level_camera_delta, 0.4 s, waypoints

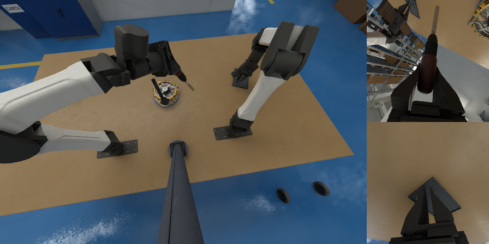R 328 585 507, 1 100 1, -70 0 71, 10. L -34 361 378, 55 39 74, -82 43 38, 34. Camera 621, 0 92 39, 100 0 0

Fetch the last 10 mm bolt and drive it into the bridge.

R504498488499445500501 L500500500500500500490
